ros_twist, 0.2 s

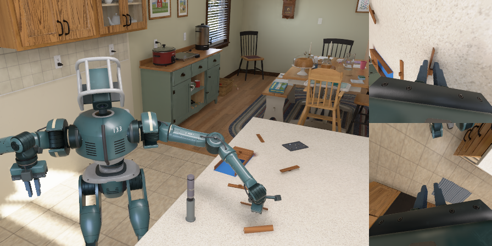R 400 -250 300, 0 0 -100, 0 100 0, 17. L 318 703 28, -50 35 -79, 65 -45 -61, 15. Base. Camera 1456 109 985, -90 18 -39, 20 98 0

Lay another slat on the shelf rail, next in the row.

right_twist: {linear: {x: 0.000, y: 0.000, z: 0.000}, angular: {x: 0.00, y: 0.00, z: 0.00}}
right_gripper: {position: 0.017}
left_twist: {linear: {x: -0.016, y: 0.010, z: -0.017}, angular: {x: 0.00, y: 0.00, z: 0.00}}
left_gripper: {position: 0.015}
cmd_vel: {linear: {x: 0.000, y: 0.000}, angular: {z: 0.00}}
